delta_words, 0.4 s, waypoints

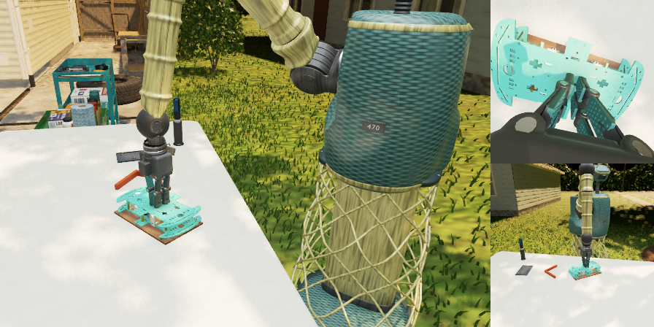R -235 531 949, 1 100 0, 77 0 -64, 7. Base. Camera 599, 1 40 92, 100 -3 0

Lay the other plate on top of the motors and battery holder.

R down 1 away 1 tipaway 0 open 15 B500500500
